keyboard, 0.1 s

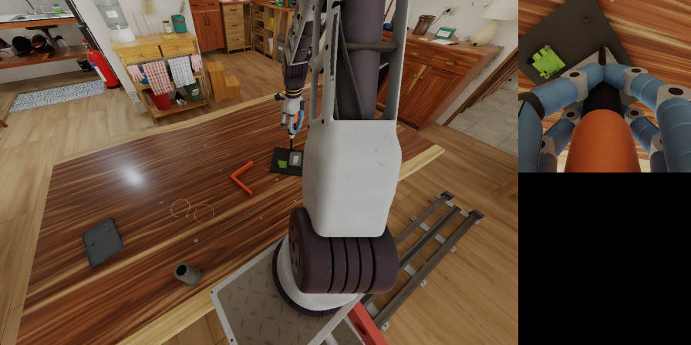R 146 457 635, 11 99 -2, 67 -6 74, 0, tips 19 -7 145, 18 5 146, -18 7 146, -18 -11 145. Base. Head -34 50. Camera 1367, 0 77 64, 100 0 0

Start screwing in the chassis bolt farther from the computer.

> d3 j1
